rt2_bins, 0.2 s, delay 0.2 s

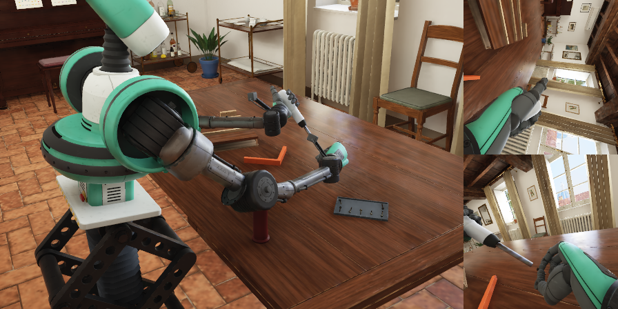R 699 11 71, 15 86 -49, 95 1 32, 0, tips 18 41 105, 19 53 107, 7 45 63, -10 43 56, -22 42 51. L 694 155 269, 85 12 51, -19 -83 52, 0, tips 68 -94 79, 21 -36 79, 5 -30 68, -11 -28 64, -27 -33 69. Base. Camera -230 -1033 706, 44 79 -41, 86 -50 -4

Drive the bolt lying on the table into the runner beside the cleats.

0 128 128 128 128 128 128 254 128 128 128 128 128 128 128 128 128 128 128 128 128 128 128 129 129 127 127 133 133 255 128 128 128 128 128 128 128 128 128 128 128 128 128 128 128 128 128 128
